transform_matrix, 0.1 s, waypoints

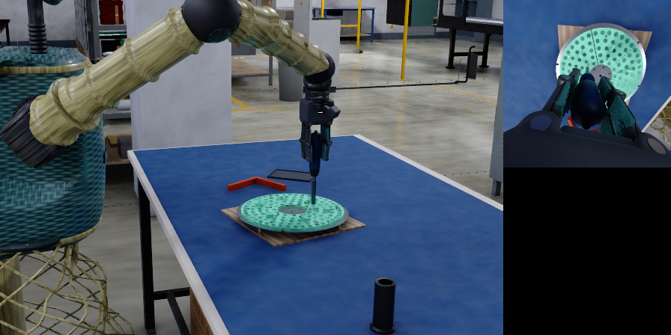R 764 -73 194, 0 1 -100, -99 -15 0, 34. Base. Camera 370 -1765 646, 12 95 -27, 99 -13 0
matrix: 0.154 -0.988 -0.004 0.764 -0.988 -0.154 0.009 -0.073 -0.009 0.003 -1.000 0.194; gripper: 0.034
base: 0.000 0.000 0.000

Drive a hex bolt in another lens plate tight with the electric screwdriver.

matrix: 0.155 -0.985 -0.070 0.774 -0.988 -0.153 -0.029 -0.074 0.018 0.074 -0.997 0.190; gripper: 0.024
base: 0.000 0.000 -0.001
